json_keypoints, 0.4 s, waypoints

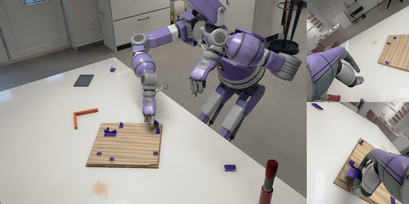R 538 73 32, 1 2 -100, 61 79 3, 16, tips 17 25 106, 18 67 108, 6 45 64, -10 42 57. L 471 331 319, 0 0 -100, -97 -25 0, 5, tips 15 -32 124, 15 -62 125, 7 -44 74, -10 -41 66. Base. Camera 1173 1160 983, -43 -72 -55, -84 54 -6
{"right": {"points": [536.7, 69.8, 152.1, 527.4, 58.6, 31.6, 549.3, 86.6, 32.6], "thumb": [16.9, 25.1, 106.3], "index": [17.6, 66.7, 108.1], "middle": [6.4, 44.7, 64.1], "ring": [-10.3, 42.3, 57.1]}, "left": {"points": [470.8, 330.9, 438.9, 458.4, 327.6, 318.9, 483.0, 334.1, 318.9], "thumb": [15.0, -32.3, 124.2], "index": [15.4, -61.7, 125.2], "middle": [6.7, -43.8, 74.0], "ring": [-9.8, -40.5, 66.2]}, "base": [0.0, 0.0, 0.000]}

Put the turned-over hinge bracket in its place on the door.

{"right": {"points": [536.7, 69.9, 133.4, 532.4, 64.7, 13.2, 544.7, 80.8, 13.7], "thumb": [16.5, 27.0, 104.8], "index": [18.4, 62.3, 106.2], "middle": [6.5, 44.8, 64.0], "ring": [-10.3, 41.8, 57.0]}, "left": {"points": [470.7, 330.2, 439.1, 458.1, 327.2, 319.1, 483.4, 334.0, 319.1], "thumb": [15.2, -31.6, 124.1], "index": [15.4, -61.6, 125.1], "middle": [6.7, -43.7, 74.0], "ring": [-9.8, -40.6, 65.7]}, "base": [-0.4, -0.2, 0.000]}
